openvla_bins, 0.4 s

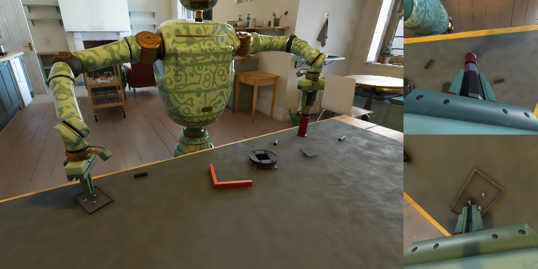R -363 177 731, 1 91 41, 10 41 -91, 8. L 514 -147 1106, 0 91 42, 99 -7 13, 32. Base. Camera 1252, -1 -91 -41

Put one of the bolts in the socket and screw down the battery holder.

128 134 131 128 123 126 21 128 128 128 128 128 128 0 128 128 128
